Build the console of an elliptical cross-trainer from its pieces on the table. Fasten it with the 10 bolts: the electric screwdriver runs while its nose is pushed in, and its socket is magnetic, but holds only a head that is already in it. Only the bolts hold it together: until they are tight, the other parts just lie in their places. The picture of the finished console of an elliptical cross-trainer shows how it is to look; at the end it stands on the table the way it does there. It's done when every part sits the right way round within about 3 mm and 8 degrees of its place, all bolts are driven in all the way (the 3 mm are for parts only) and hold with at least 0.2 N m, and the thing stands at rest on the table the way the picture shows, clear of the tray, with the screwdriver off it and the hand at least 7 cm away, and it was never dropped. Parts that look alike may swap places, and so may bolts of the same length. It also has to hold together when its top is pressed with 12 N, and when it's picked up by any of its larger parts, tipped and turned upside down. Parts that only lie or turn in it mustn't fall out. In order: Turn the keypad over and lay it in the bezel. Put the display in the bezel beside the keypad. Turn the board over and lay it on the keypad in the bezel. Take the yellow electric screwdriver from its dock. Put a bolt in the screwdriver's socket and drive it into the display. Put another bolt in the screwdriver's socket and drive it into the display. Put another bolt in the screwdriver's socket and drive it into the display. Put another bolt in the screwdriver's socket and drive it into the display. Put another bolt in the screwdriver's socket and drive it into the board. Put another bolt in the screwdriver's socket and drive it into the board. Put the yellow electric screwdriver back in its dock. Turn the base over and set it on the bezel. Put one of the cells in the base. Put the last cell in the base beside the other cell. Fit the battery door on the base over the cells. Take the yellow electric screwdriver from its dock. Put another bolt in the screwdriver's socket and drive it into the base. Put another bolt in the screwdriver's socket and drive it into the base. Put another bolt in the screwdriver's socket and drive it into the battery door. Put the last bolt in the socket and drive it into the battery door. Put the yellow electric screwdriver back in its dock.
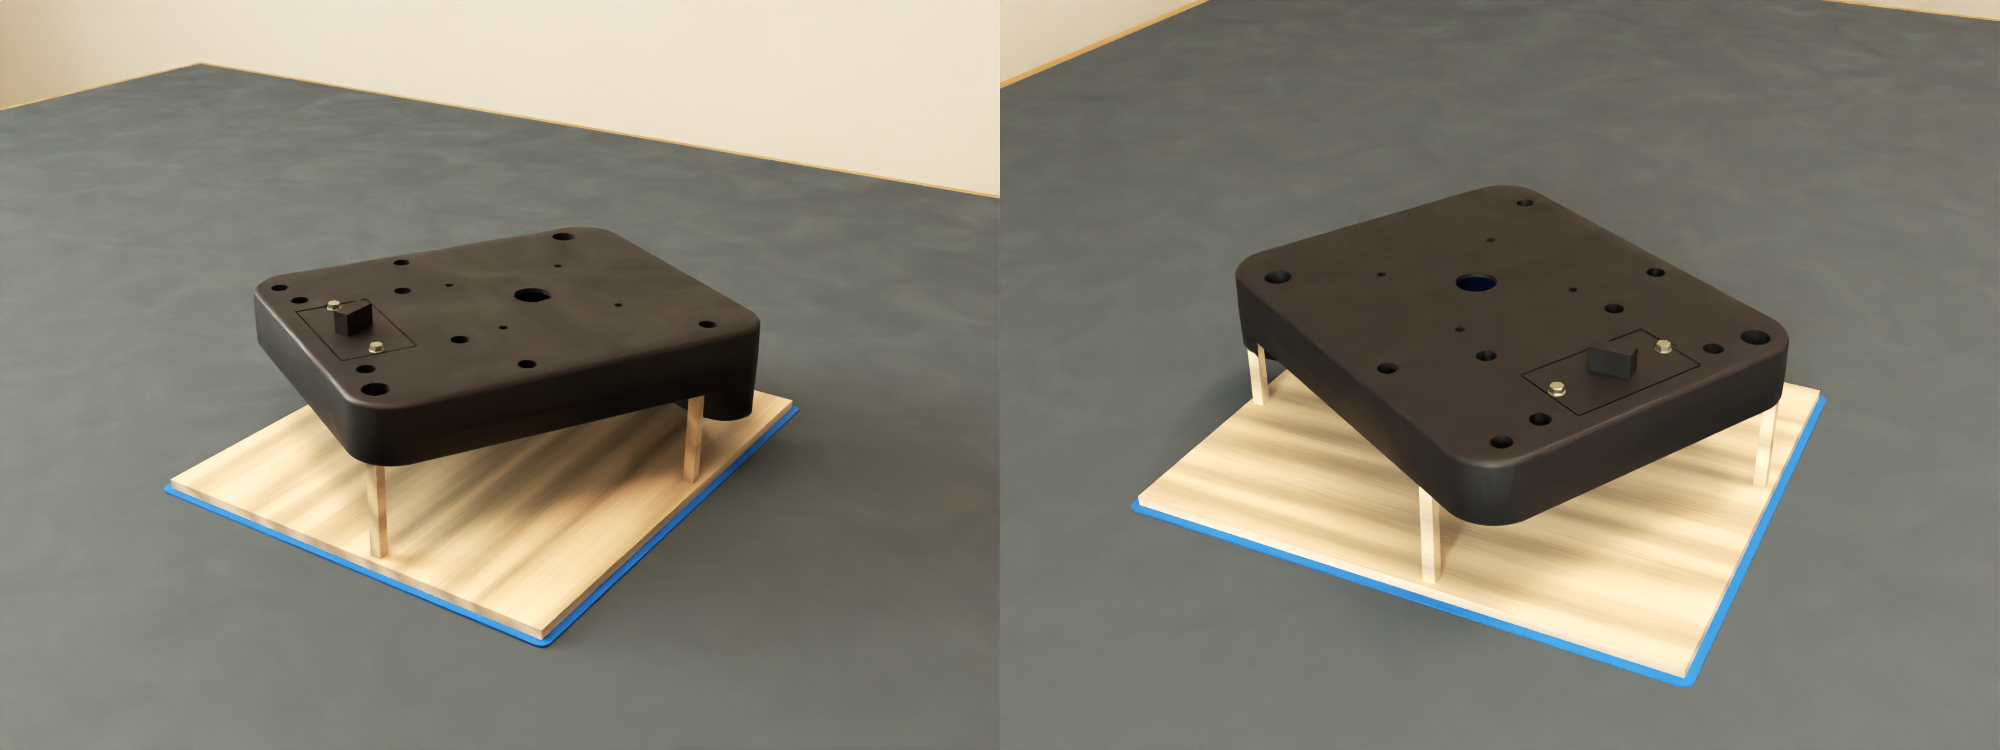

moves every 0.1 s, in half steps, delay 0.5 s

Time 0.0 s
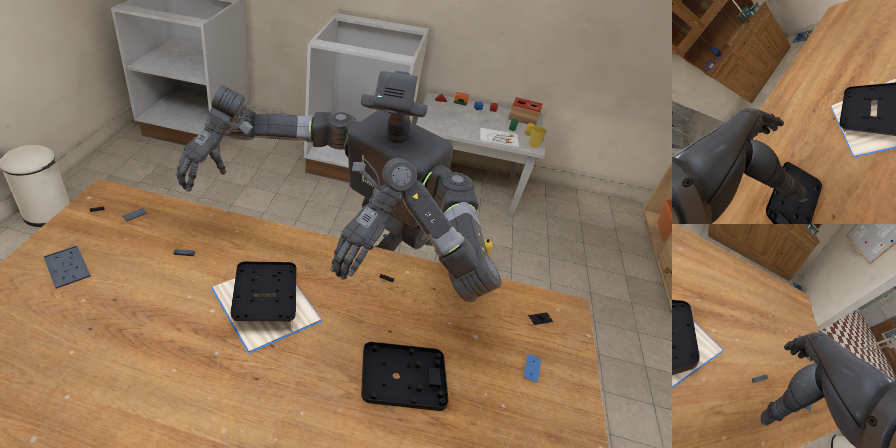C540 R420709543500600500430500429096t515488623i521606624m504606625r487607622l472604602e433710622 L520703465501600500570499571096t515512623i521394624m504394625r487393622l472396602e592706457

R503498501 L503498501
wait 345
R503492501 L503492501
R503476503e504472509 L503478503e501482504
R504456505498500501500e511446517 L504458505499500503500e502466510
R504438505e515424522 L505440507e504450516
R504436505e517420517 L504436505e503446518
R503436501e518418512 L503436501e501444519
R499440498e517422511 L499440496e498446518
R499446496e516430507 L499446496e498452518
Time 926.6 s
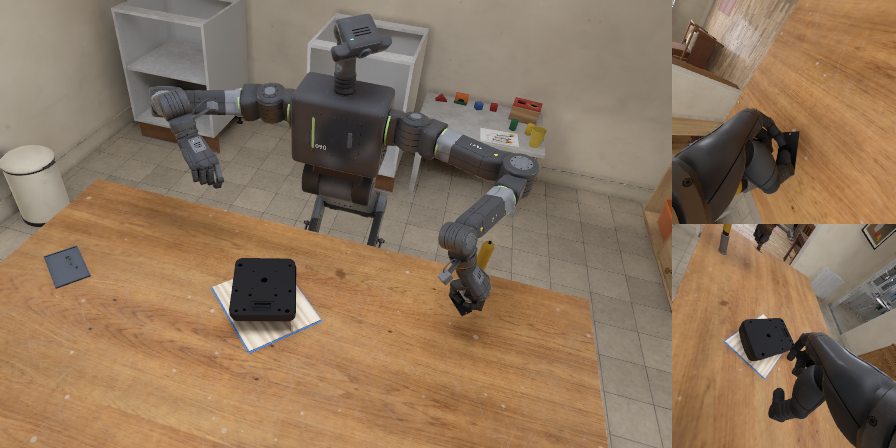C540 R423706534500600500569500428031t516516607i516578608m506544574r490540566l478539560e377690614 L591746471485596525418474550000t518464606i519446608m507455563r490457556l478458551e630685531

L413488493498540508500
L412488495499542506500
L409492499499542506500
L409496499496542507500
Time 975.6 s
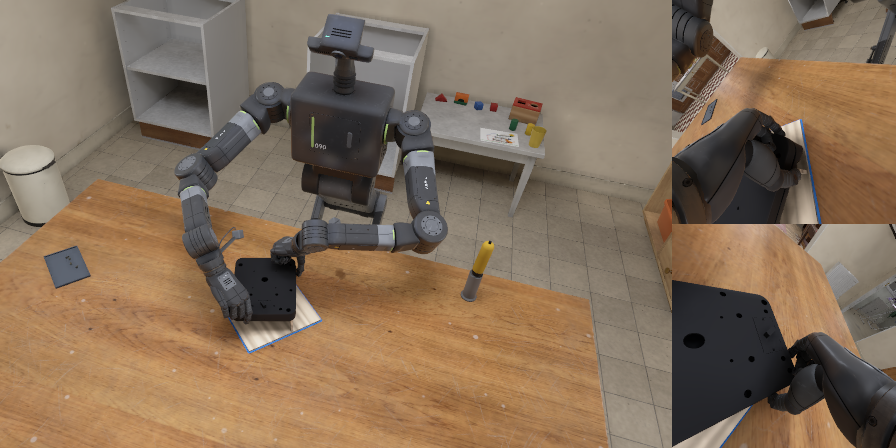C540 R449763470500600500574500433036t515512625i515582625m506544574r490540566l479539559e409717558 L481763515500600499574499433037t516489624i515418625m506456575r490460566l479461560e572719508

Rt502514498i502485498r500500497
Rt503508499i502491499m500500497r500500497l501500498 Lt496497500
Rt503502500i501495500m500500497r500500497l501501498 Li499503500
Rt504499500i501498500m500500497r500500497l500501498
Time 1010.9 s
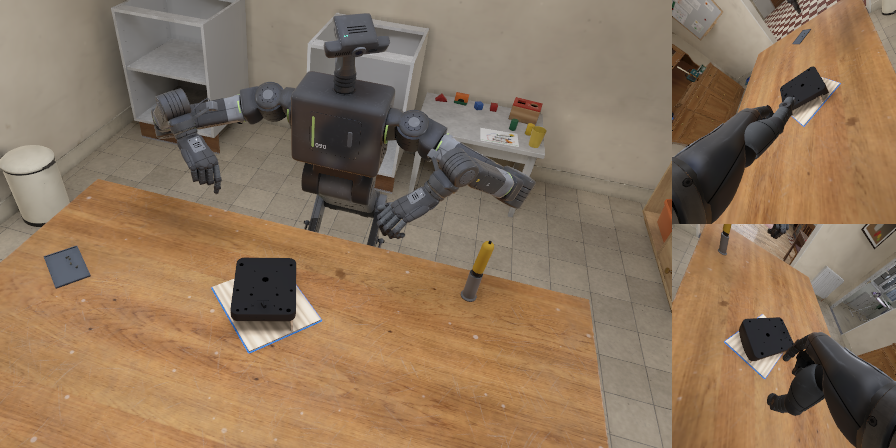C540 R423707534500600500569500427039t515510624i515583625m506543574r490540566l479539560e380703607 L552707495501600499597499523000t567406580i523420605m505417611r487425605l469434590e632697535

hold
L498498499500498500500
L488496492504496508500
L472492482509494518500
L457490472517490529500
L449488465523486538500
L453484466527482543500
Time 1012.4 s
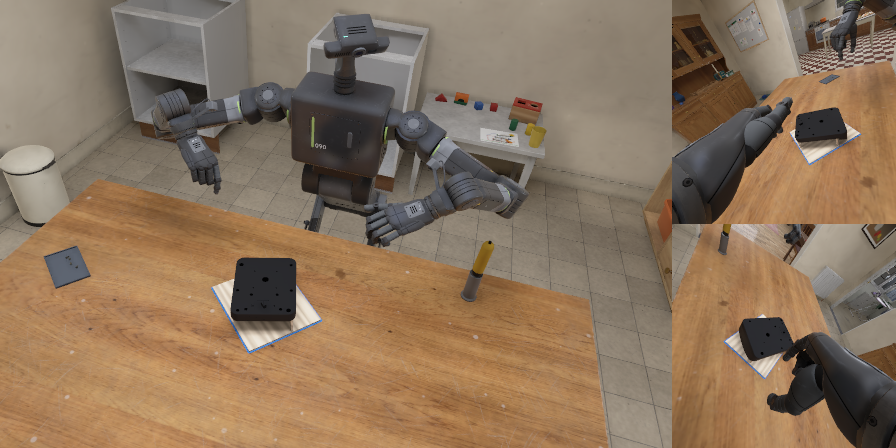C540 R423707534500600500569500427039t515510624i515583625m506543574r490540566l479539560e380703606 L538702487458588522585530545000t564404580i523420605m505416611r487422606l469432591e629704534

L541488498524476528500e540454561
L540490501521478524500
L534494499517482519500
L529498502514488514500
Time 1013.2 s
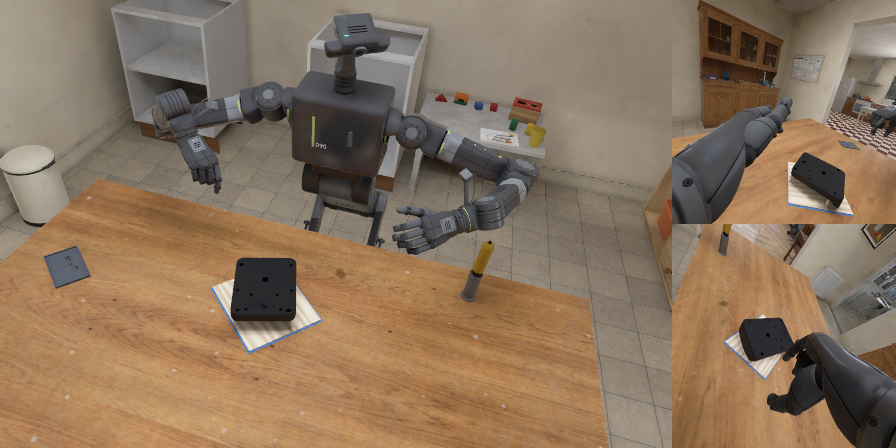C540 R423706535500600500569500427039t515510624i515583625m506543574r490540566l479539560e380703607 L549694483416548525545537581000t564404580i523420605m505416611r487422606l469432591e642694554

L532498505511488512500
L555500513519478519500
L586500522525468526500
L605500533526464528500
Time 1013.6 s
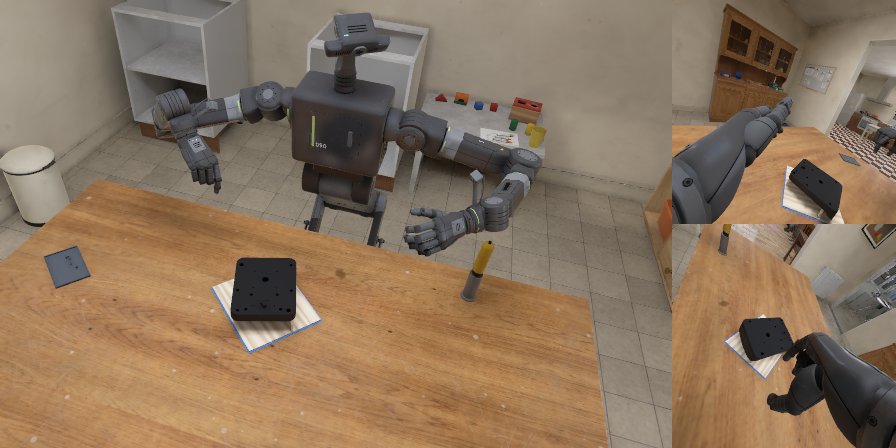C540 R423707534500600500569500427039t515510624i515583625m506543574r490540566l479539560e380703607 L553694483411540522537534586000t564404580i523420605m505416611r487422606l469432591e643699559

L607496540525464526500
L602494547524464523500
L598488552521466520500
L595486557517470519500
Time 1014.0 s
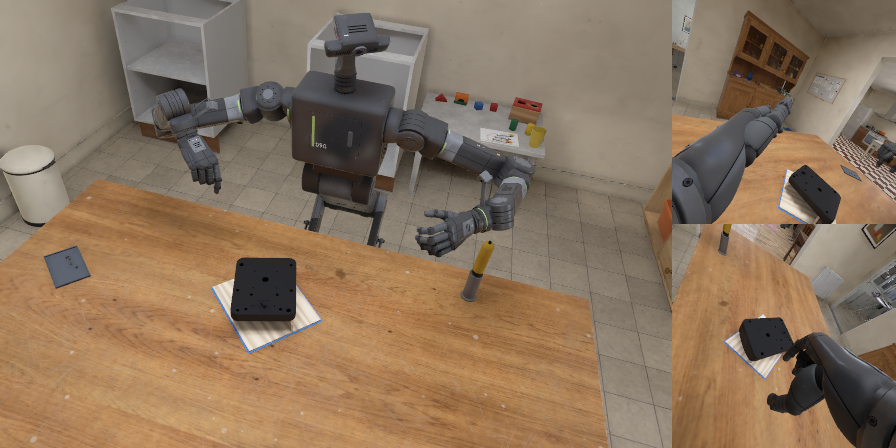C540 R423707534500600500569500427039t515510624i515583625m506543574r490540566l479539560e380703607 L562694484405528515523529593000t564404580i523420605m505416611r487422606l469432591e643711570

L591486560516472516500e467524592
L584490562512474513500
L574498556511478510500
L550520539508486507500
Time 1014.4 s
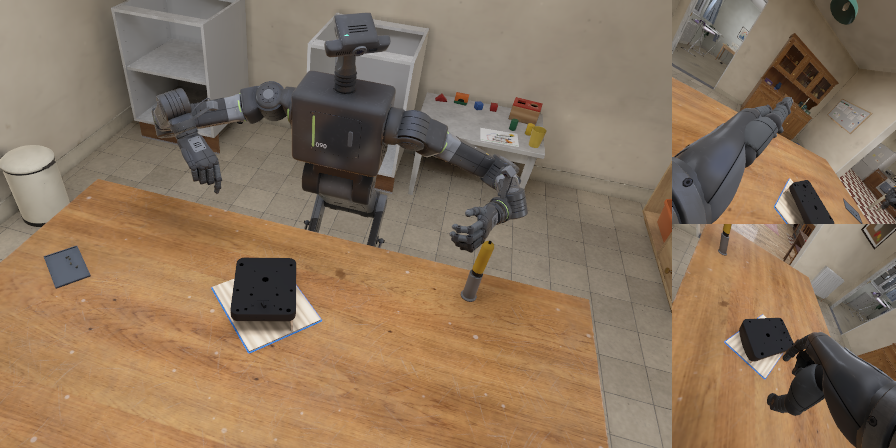C540 R423706535500600500569500427039t515510624i515583625m506543574r490540566l479539560e380703607 L583692491401511493494514599000t564404580i523420605m505416611r487422606l469432591e640720593

L529538521505492504500
L508542507
L502534501
L496518499
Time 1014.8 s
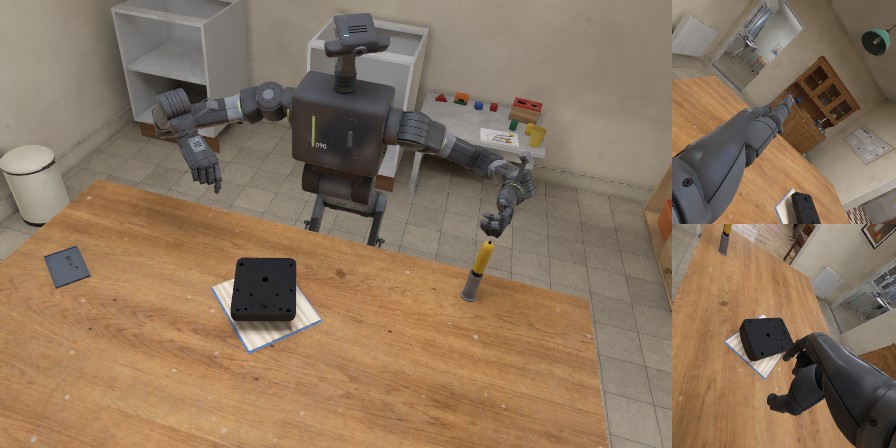C540 R423706535500600500569500427039t515510624i515583625m506543574r490540566l479539560e380703607 L600690502403503474474503597000t564404580i523420605m505416611r487422606l469432591e633724611

L498508499500500500500
L498500499
hold
hold
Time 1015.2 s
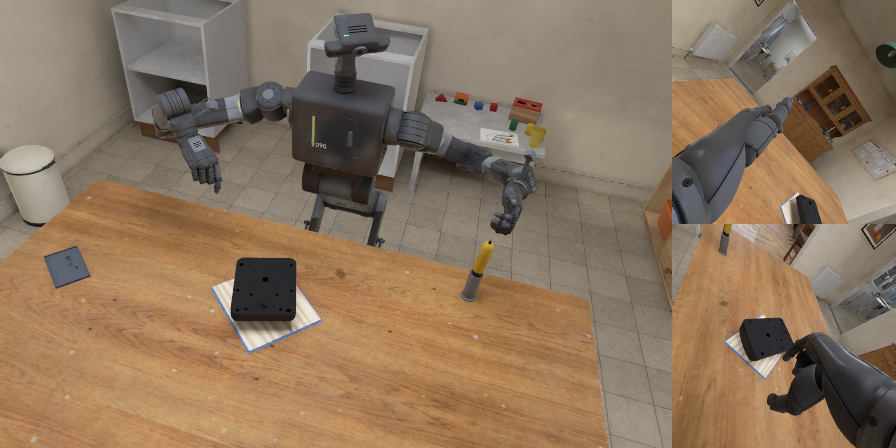C540 R423706535500600500569500427039t515510624i515583625m506543574r490540566l479539560e380703607 L606696507405501469469500595000t564404580i523420605m505416611r487422606l469432591e628728615

hold
hold
hold
hold
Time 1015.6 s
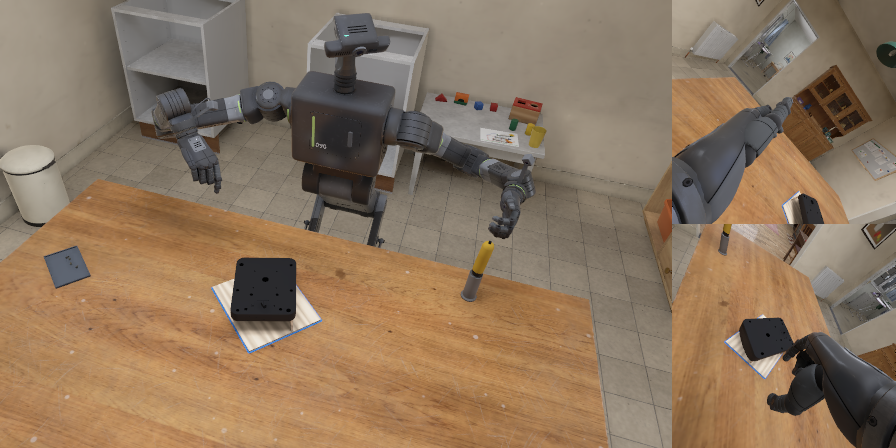C540 R423706535500600500569500427039t515510624i515583625m506543574r490540566l479539560e380703607 L606698507405501469469500595000t564404580i523420605m505416611r487422606l469432591e628728616

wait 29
L499512496
L498532493
L499554491499500502500
L499568491e476528502
L500576494
L499576497
L499576497
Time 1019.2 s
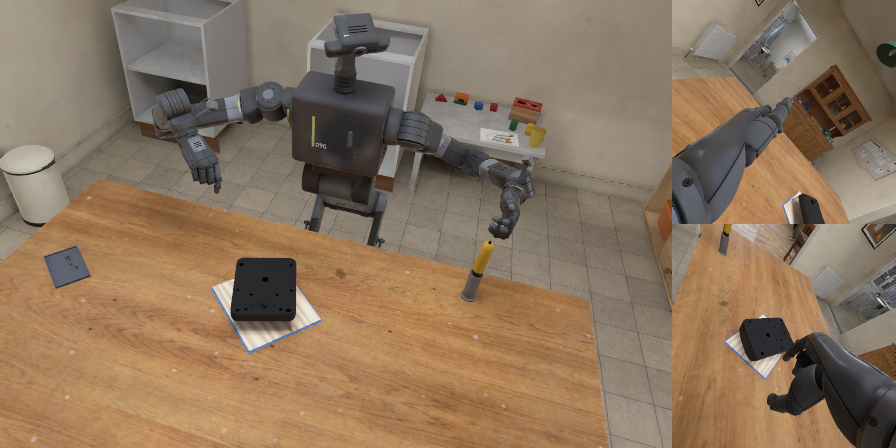C540 R423706535500600500569500427039t515510624i515583625m506543574r490540566l479539560e380703607 L606700506405501469469500595000t564404580i523420605m505416611r487422606l469432591e627730615

L497576497
L494570500
L490556511
L487538519
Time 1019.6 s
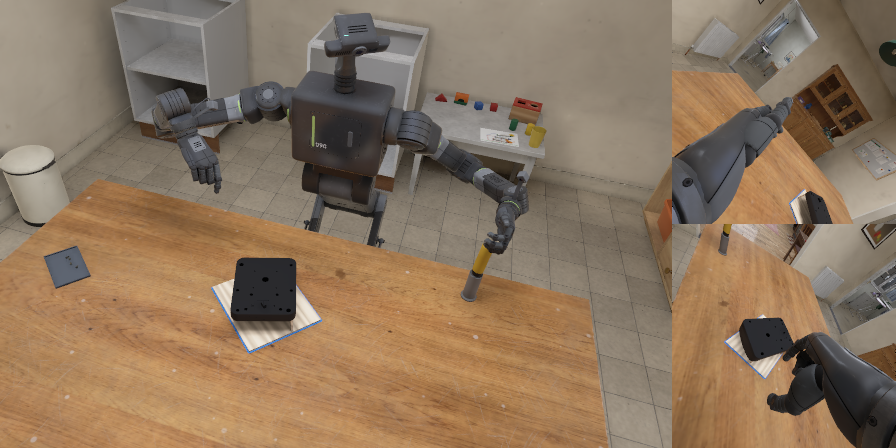C540 R423706535500600500569500427039t515510624i515583625m506543574r490540566l479539560e380703607 L606714505405500469469500595000t564404580i523420605m505416611r487422606l469432591e621736616

L488520523
L492504516
hold
L498500499
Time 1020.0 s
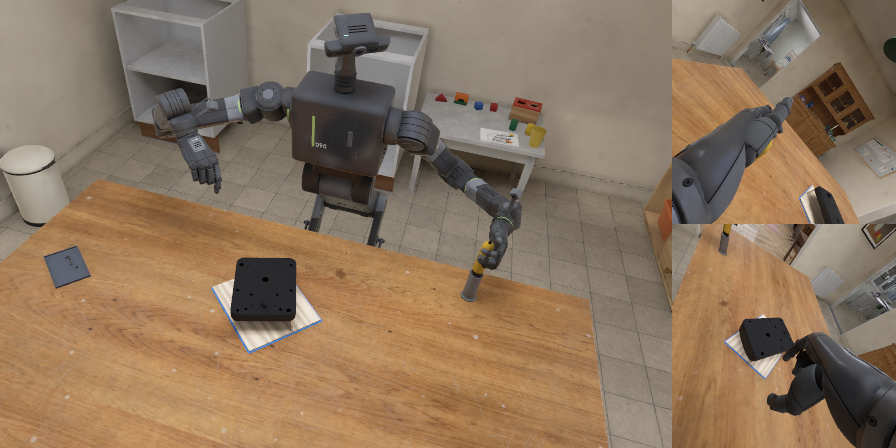C540 R423706535500600500569500427039t515510624i515583625m506543574r490540566l479539560e380703607 L605728506405500469469500595000t564404580i523420605m505416611r487422606l469432591e615742616

Ll499500499
hold
hold
Li500504498m500505498r500505498
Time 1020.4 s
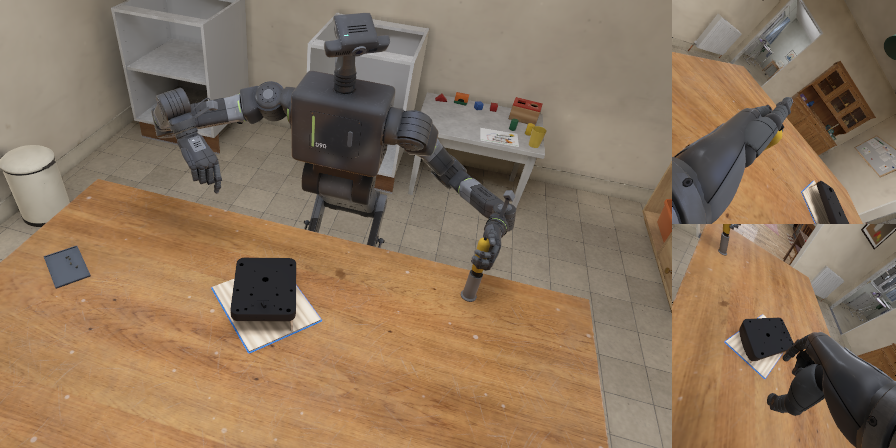C540 R423706535500600500569500427039t515510624i515583625m506543574r490540566l479539560e380703607 L603730510405500469469500595000t564404580i523420605m505416611r487422606l469431591e612742619

Li500512493m500514492r500514492
Li499512492m500514492l500501500
Li499511492m500513491r501512491
Li500510491m500511490r501510490
Li500509490m500509489r501509490
Li500507490m500508489r500506493
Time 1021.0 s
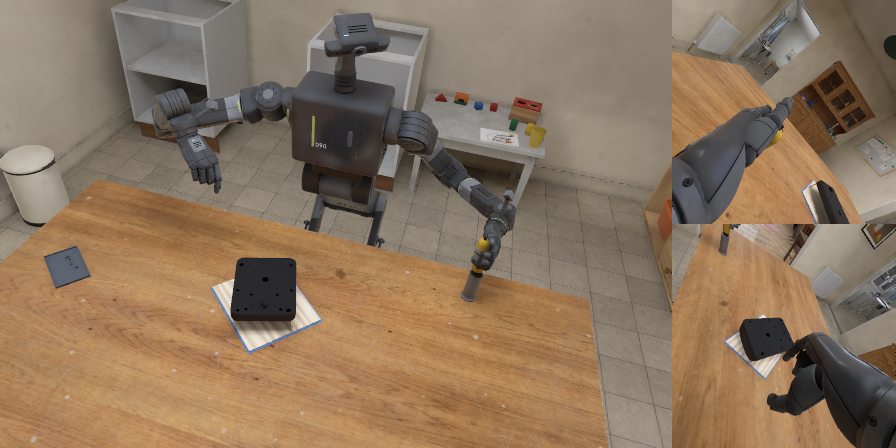C540 R423706535500600500569500427039t515510624i515583625m506543574r490540566l479539560e380703607 L603730509405500469469500595000t564404580i523423604m505420609r487425604l468431591e612742619

Li500499502m500507489r500498502
Li500501499m501504494r500501499l501504497
Lm500501499l501505496
Lm500501498
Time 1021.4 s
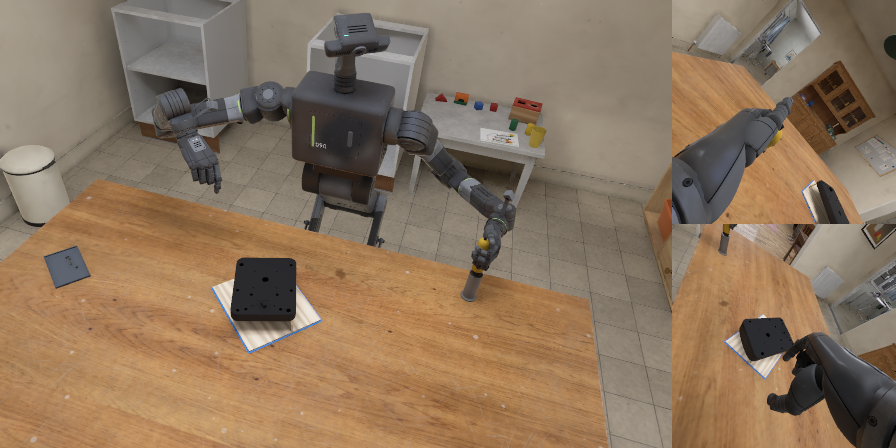C540 R423706535500600500569500427039t515510624i515583625m506543574r490540566l479539560e380703607 L603730509405500469469500595000t564404580i523438592m505438596r488442591l468431591e612742619

L499498502i500502497m500502497r500502497l500504498
L499494504i500503497r500502497l501504498
L497494501499498502500i500503496m500502496r500503496
L496494499497498503500m500502496l501504498
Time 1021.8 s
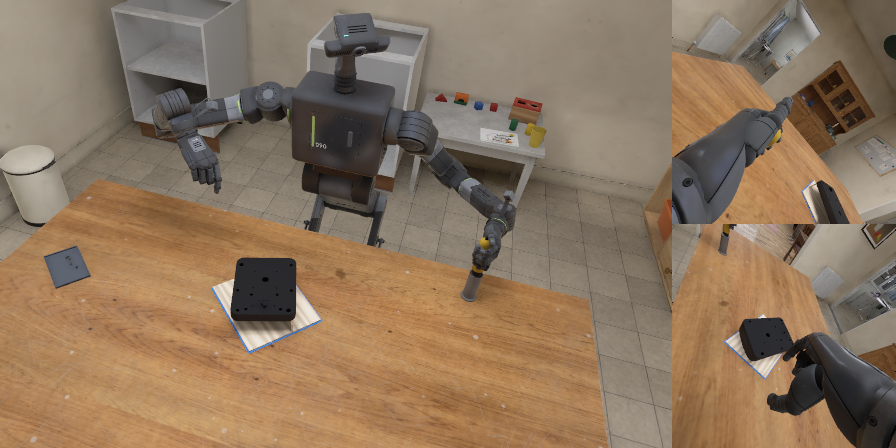C540 R423706535500600500569500427039t515510624i515583625m506543574r490540566l479539560e380703607 L603730509405500469469500595000t565404580i522441589m505444588r488444589l469433589e612742619

L496494494495498502500i500502496m500502496l500504498
L494492492495498502500r500502497
L493492489493500502500i500502497m500502496e499506491
L494492487493500502500r500502497
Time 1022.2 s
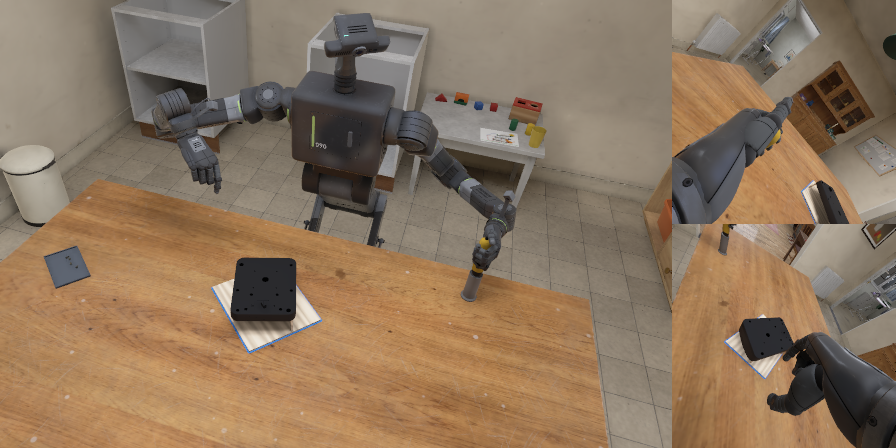C540 R423706535500600500569500427039t515510624i515583625m506543574r490540566l479539560e380703607 L603730509405500469469501595000t565405580i522443588m505445588r488446588l469436587e612743619

L494494487493500502500i500502497m500502496
L496496488492500504500i500502497r500502497l501502499
L498496489i500502497m500502496
L498496489495500502500i500502497r500501497
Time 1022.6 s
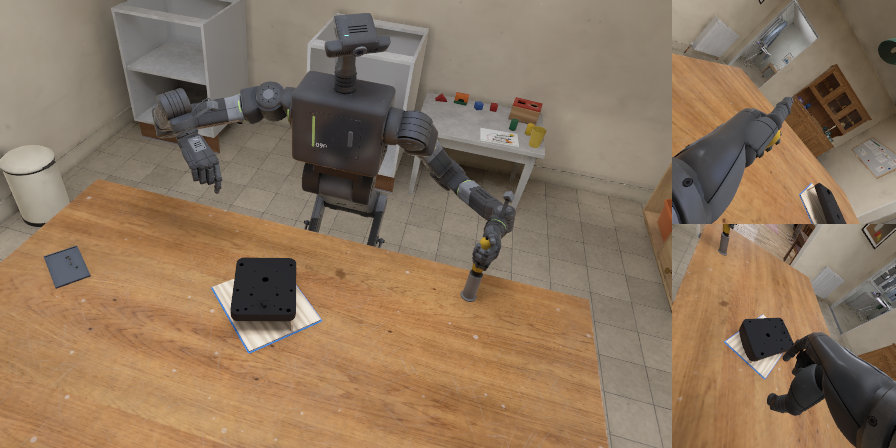C540 R423706535500600500569500427039t515510624i515583625m506543574r490540566l479539560e380703607 L603729508405497468468503595000t565405580i522445587m505447586r488449586l469439586e611745617

L496496488496500501500m500502496r500501497l500502499
L495496490495500502500i500502497r500501497
Lr500501497
L497498497497500501500i500502497m500501496r500501497l500501499
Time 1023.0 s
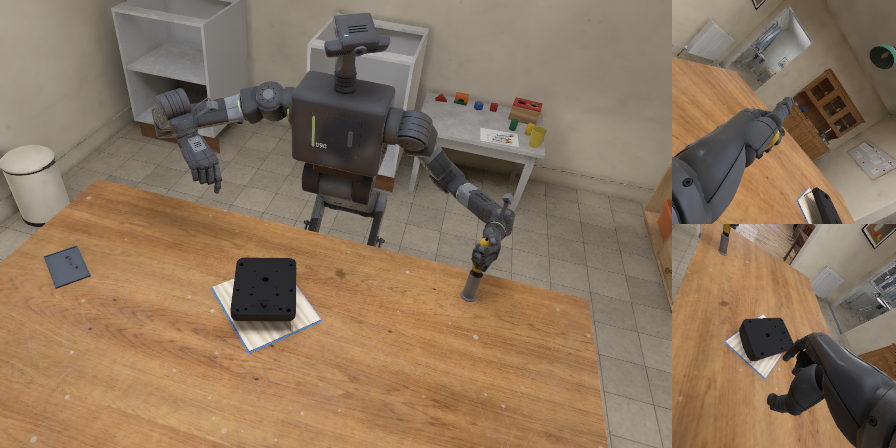C540 R423706535500600500569500427039t515510624i515583625m506543574r490540566l479539560e380703607 L602729507405494469468507595000t565405580i522446586m505449584r488451583l470441585e610746615

Lm500501496r500501497l500501499
L497498501500500500500i500502497m500501496r500501497l500501499
L497492501m500501496r500501497l500501499
L497482501i500502496m500501496r500501497l500501499
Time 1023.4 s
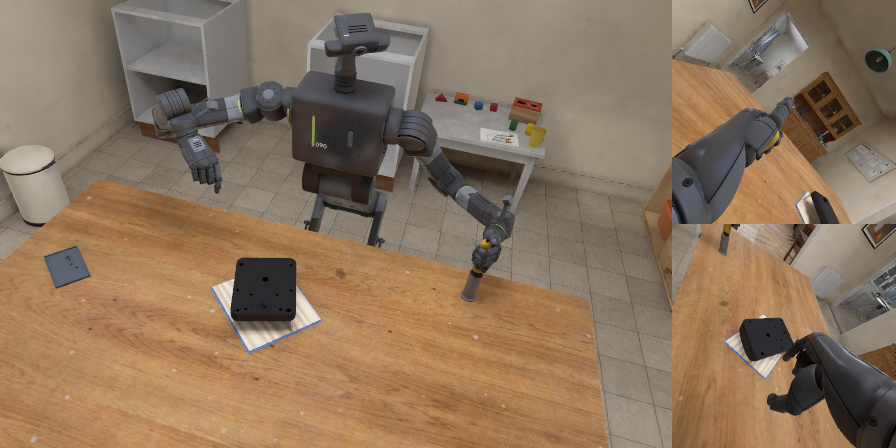C540 R423706535500600500569500427039t515510624i515583625m506543574r490540566l479539560e380703607 L602728505405492469468509594000t566405580i522447585m505452583r488453581l470443584e609748613

L498468499
L500458500m500501496r500501497l500501499
L501444498i500502496
L501434498501500498500m500501496l501501499
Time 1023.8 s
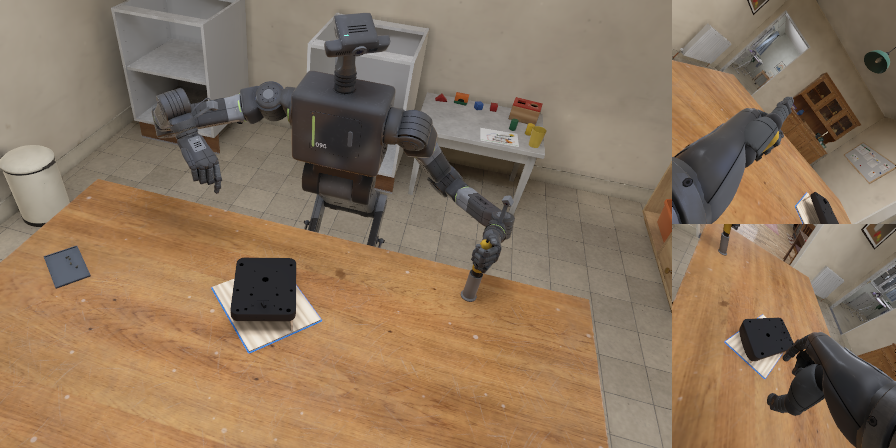C540 R423706535500600500569500427039t515510624i515583625m506543574r490540566l479539560e380703607 L602728505405492468468509594000t566405580i522448585m505453582r488454580l470444583e609747614

L499426497r500501496l501501499
L497424497e542466500
L497422497i500502496m500501496l500501499
L496426499r500501496l500501499
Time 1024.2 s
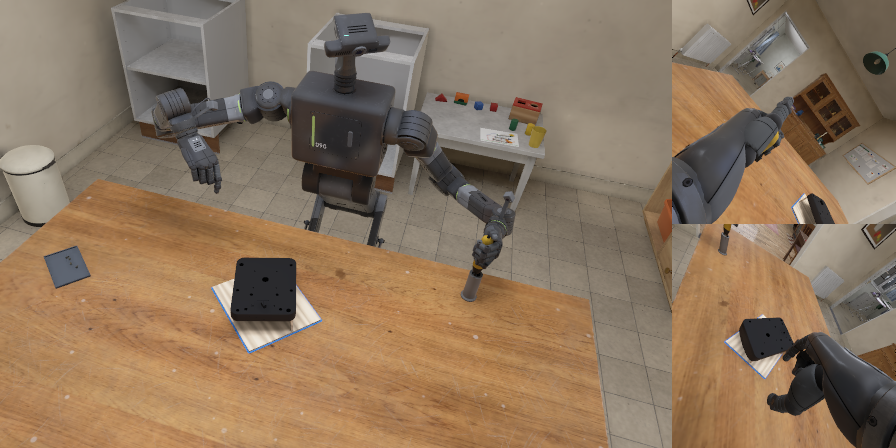C540 R423706535500600500569500427039t515510624i515583625m506543574r490540566l479539560e380703607 L602722505405492469468509594000t566405580i522449584m505453582r488455580l470445581e612746614

L498440499l500501499
L498454499m500501495l500501499
L499472497r500501496l500501499
L499486497l500501499
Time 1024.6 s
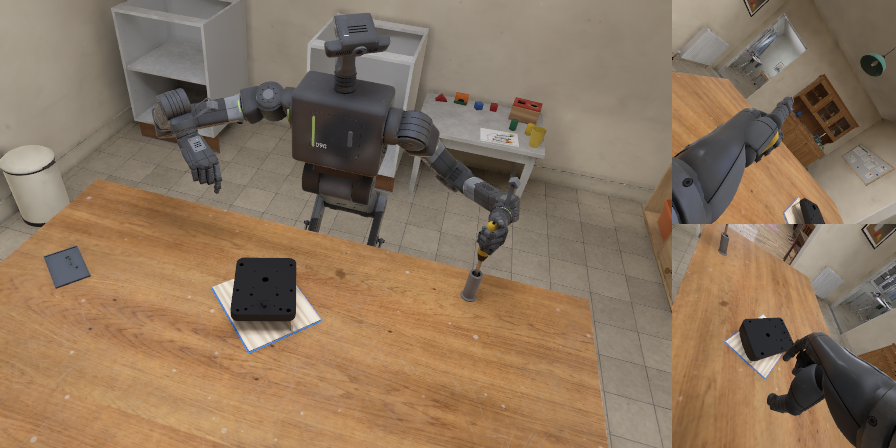C540 R423706535500600500569500427039t515510624i515583625m506543574r490540566l479539560e380703607 L602708505405492469468509594000t566405580i522450584m505454581r489456579l471446580e619740614

Ll500501499
Lm500501495r500501496l500501499
hold
Ll500501499
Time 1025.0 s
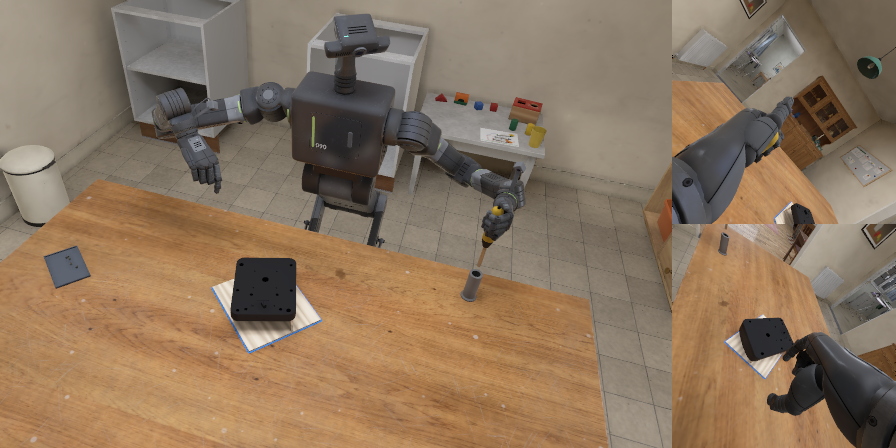C540 R423706535500600500569500427039t515510624i515583625m506543574r490540566l479539560e380703606 L602698505405492469468509594000t566405580i522451584m505455581r489457579l471447579e623736613

Li500502496
Ll500501499
hold
hold
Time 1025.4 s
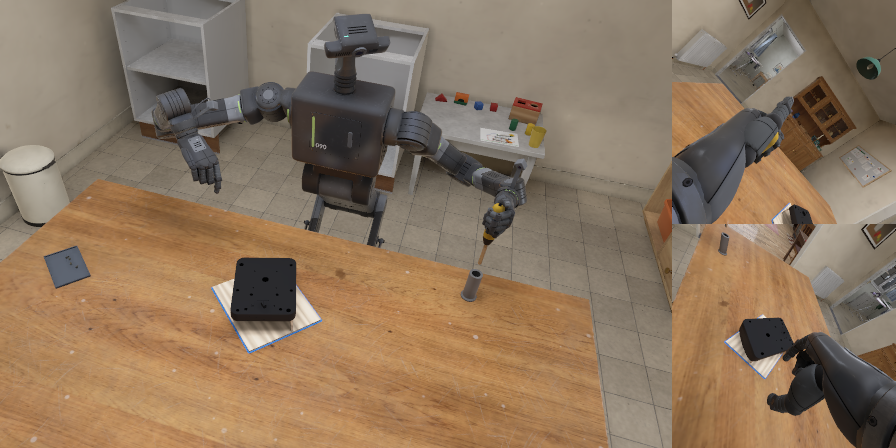C540 R423706535500600500569500427039t515510624i515583625m506543574r490540566l479539560e380703606 L602697505405492468468509594000t566405580i522451583m505456581r489458578l471449578e623736613

Ll500501499
Lr500501496
hold
hold
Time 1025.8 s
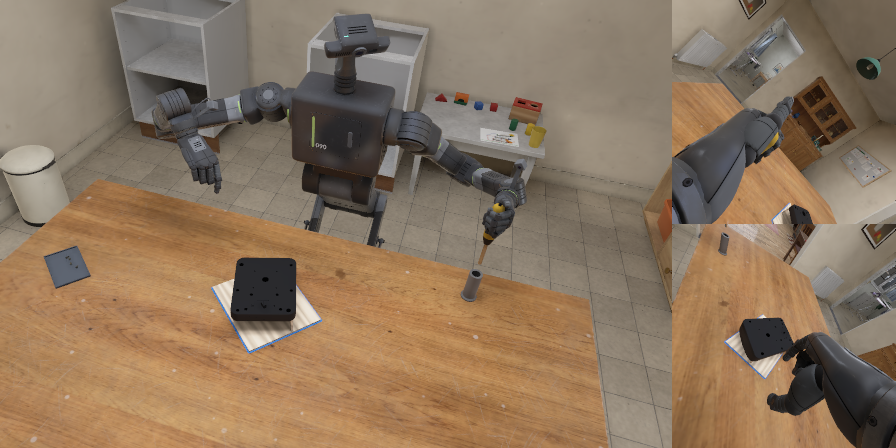C540 R423706535500600500569500427039t515510624i515583625m506543574r490540566l479539560e380703606 L602697505405492468468509594000t566405580i522452583m505456580r489458578l470449578e623736613

Ll501501499
hold
hold
Lr500500496
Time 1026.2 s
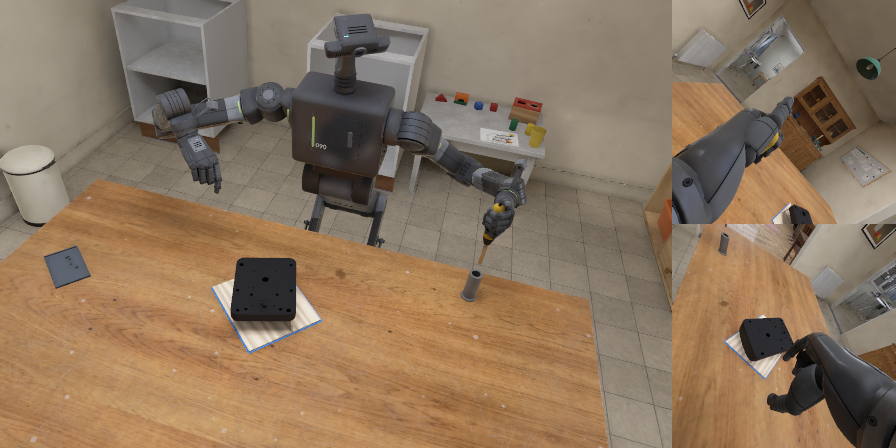C540 R423706535500600500569500427039t515510624i515583625m506543574r490540566l479539560e380703606 L602697505405492468468509594000t566405580i522452583m505456580r489459578l470450578e623736613

hold
Lm500501495
B500498500
Li500501496 B502492500
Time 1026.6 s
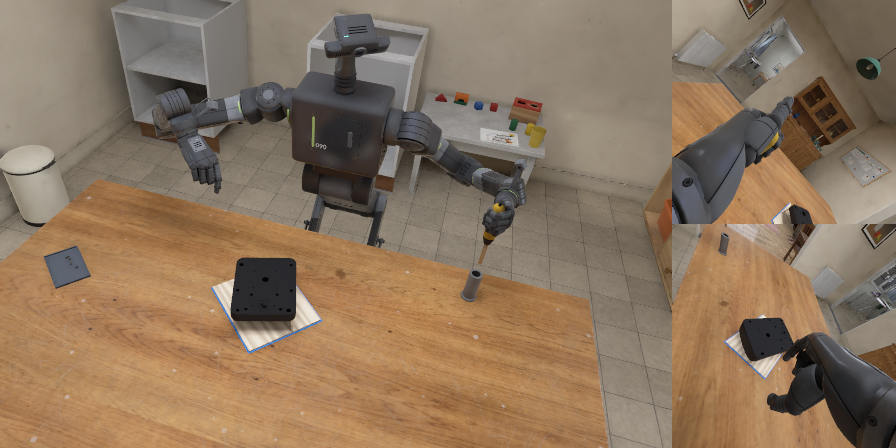C540 R423706535500600500569500427039t515510624i515583625m506543574r490540566l479539560e380703606 L602697505405492468468509594000t566405580i522452583m505456580r489459578l471450578e623736613

B504481500
L492496499501500496500m500500495l500501498 B507469500
B509458500
B511450501
B512442501
B513437501
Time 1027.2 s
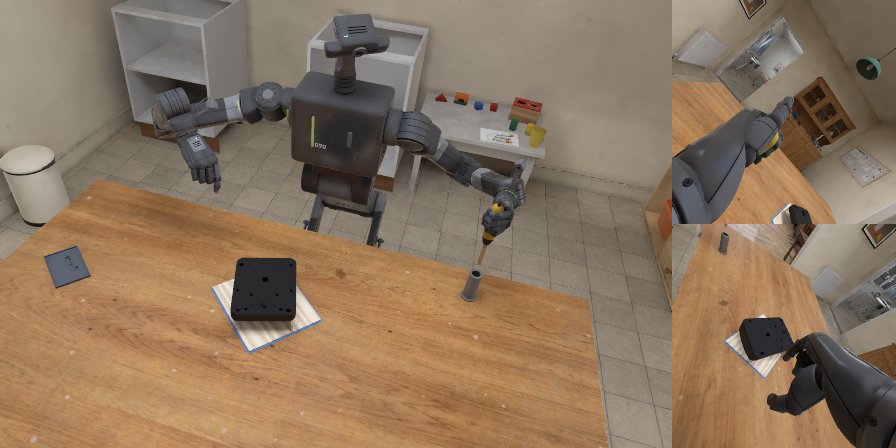C540 R421706535499600500569500428039t515510624i515583625m506543574r490540566l479539560e376703607 L600697505406491468468509594000t566405580i522452583m505457580r489459578l471450578e620736613

B513435500
B514434500
B514435500
B514438501
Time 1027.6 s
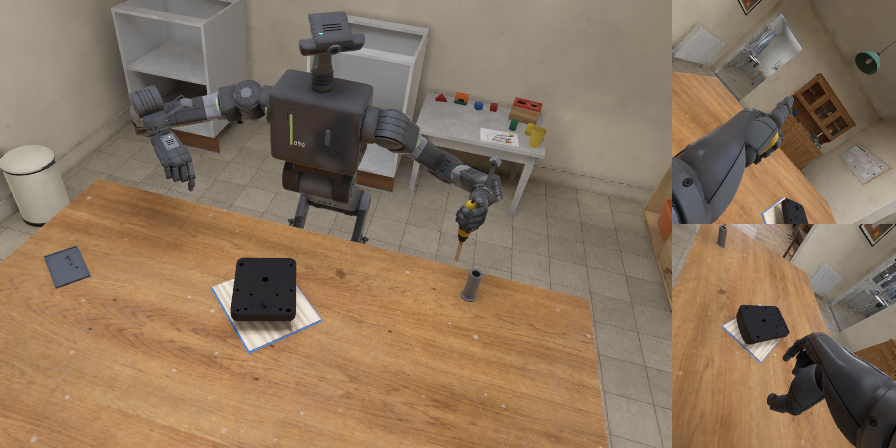C540 R400706536500600500569500428039t515510624i515583625m506543574r490540566l479539560e356703608 L578697507405493468468509594000t566405580i522452583m505457580r489459578l471451577e600735615

B512443501
B510450501
B508460500
B507470500
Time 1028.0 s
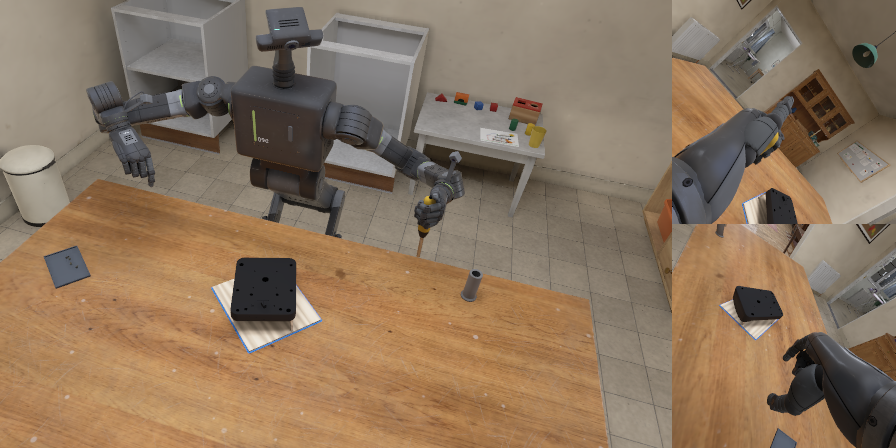C540 R372706539500600500569500428039t515510624i515583625m506543574r490540566l479539560e328703610 L550697510405493468468509594000t566405580i522452583m505457580r489459578l471451577e572735617

B504481500
hold
hold
hold
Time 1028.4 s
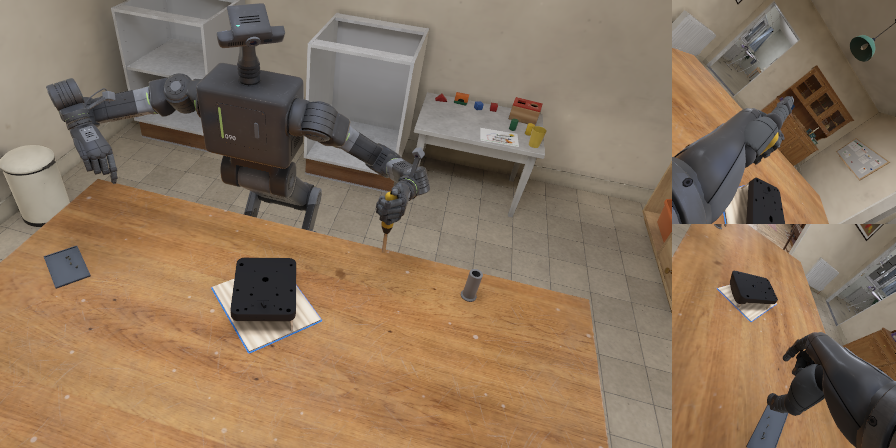C540 R349707540501600500569500428039t515510624i515583625m506543574r490540566l479539560e307703612 L528696512406493468467509594000t566405580i522452583m505457580r489459578l471451577e550736619

L501498498
hold
hold
hold
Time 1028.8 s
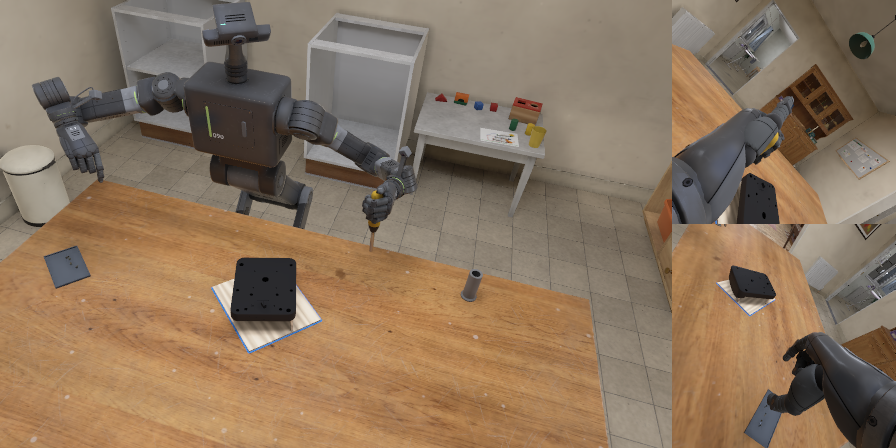C540 R345707540500600500569500428039t515510624i515583625m506543574r490540566l479539560e302703612 L524697512406493468467509594000t566405580i522452583m505457580r489459578l471451577e545736620

hold
hold
hold
hold
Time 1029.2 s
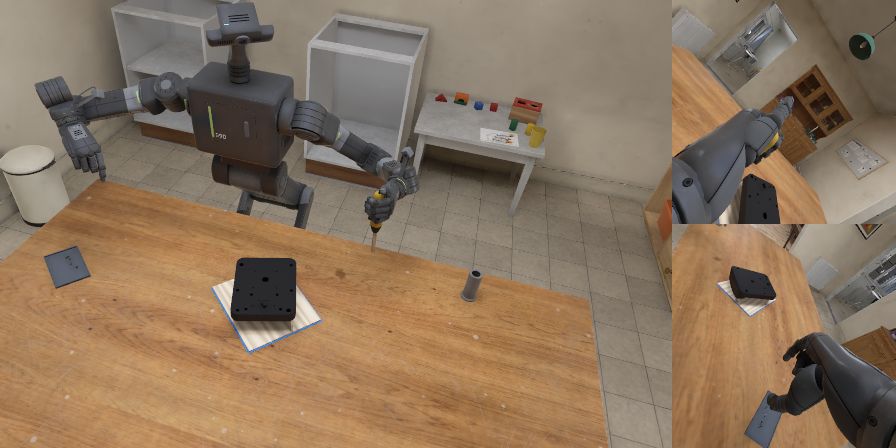C540 R345706540500600500569500428039t515510624i515583625m506543574r490540566l479539560e302703612 L524697512406493468467509594000t566405580i522452583m505457580r489459578l471451577e545735620

hold
E496502
E476512
E445527
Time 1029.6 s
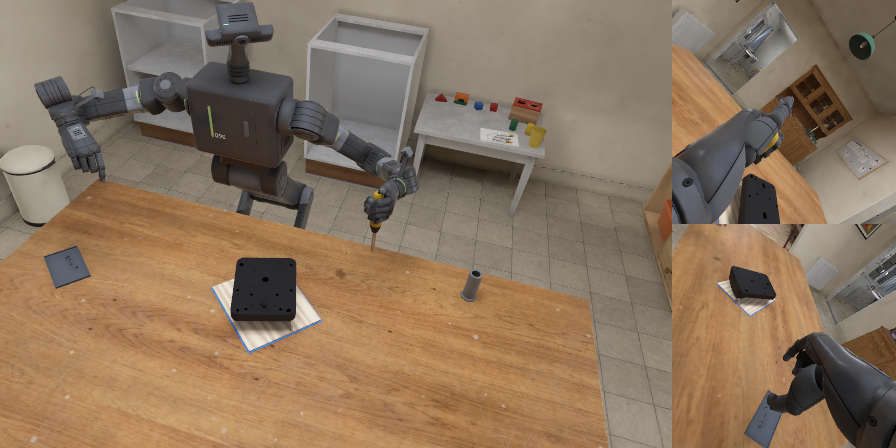C540 R345706541500600500569500428039t515510624i515583625m506543574r490540566l479539560e302703612 L524697512406493468467509594000t566405580i522452583m505457580r489459578l471451577e545735620

E412543
E391553
E388554
E406545
E440529
hold
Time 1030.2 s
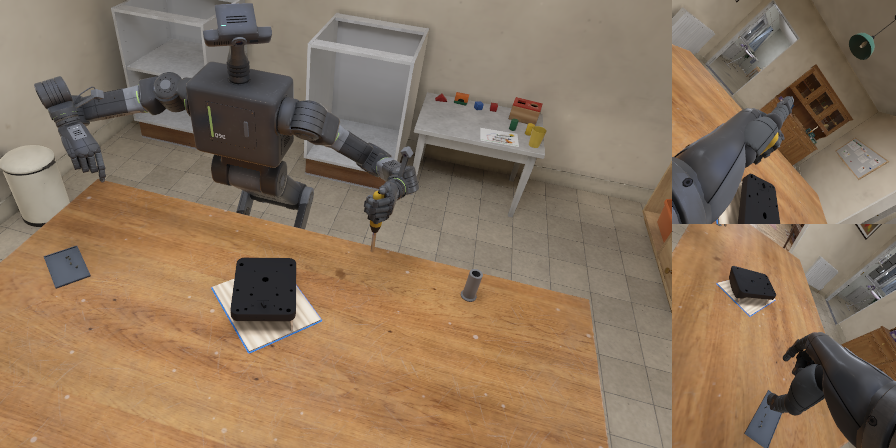C540 R346706541500600500569500428039t515510624i515583625m506543574r490540566l479539560e302703612 L524697512406493468467509594000t566405580i522452583m505457580r489459578l471451577e545735620

hold
hold
hold
hold
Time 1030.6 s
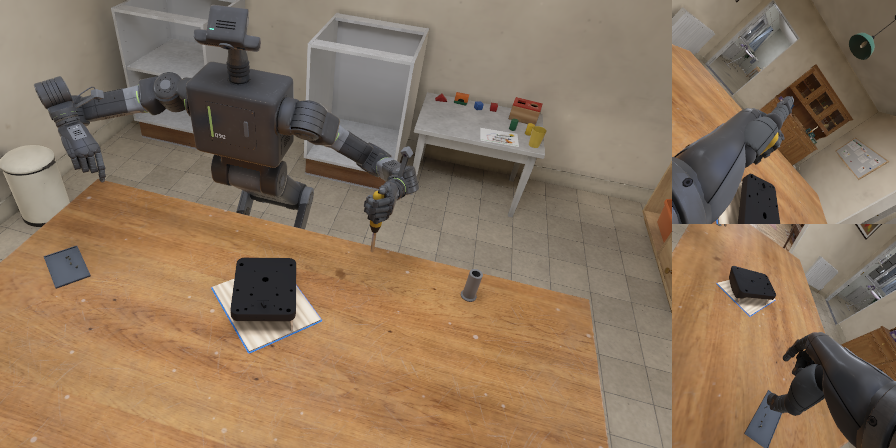C540 R345706540500600500569500428039t515510624i515583625m506543574r490540566l479539560e302703612 L524697512406493468467509594000t566405580i522452583m505457580r489459578l471451577e545735620

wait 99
Rt500499500i500502500
Rt500493501i499508501
Rt500485501i500516500
Rt500481499i500517498
Rt500486498i500512498
Ri500506498
Rt500497499
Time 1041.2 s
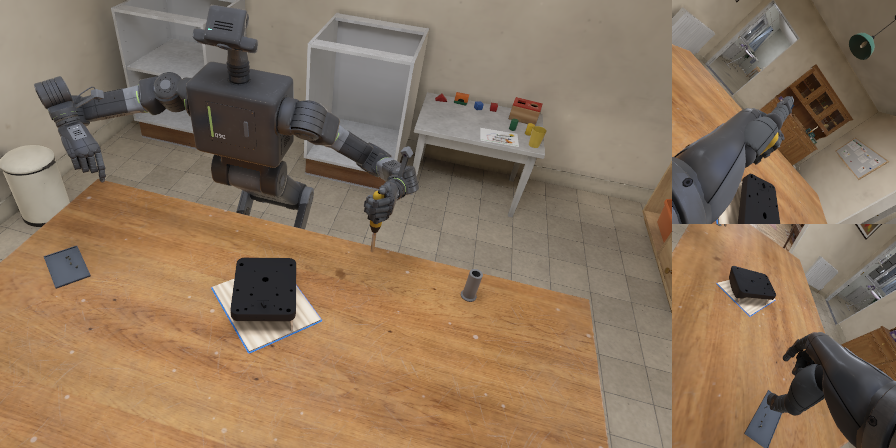C540 R346706540500600500569500428040t515510624i515585626m506543574r490540566l479539560e302703612 L524697512406493468467509594000t566405580i522452583m505457580r489459578l471451577e545735620

hold
hold
hold
hold
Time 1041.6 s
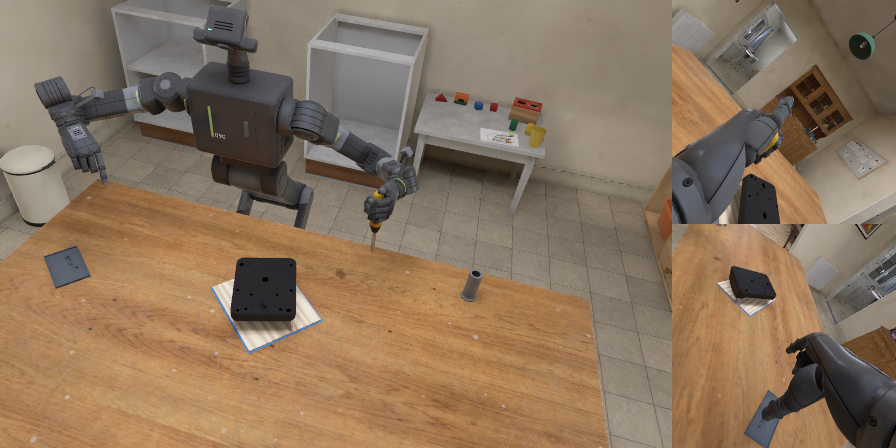C540 R346706540500600500569500428070t515490624i515605624m506543574r490540566l479539560e302703612 L524697512406493468467509594000t566405580i522452583m505457580r489459578l471451577e545735620

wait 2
R497504497t500508501i500498500
R488518495500494500500t500514501i500492500
R477538492500488500500t500514500i500491500
R464560485500480500500t500512494i500493498
R455578482500474500500t500512487i500492490
R448590480500470500500t501511484i501488482
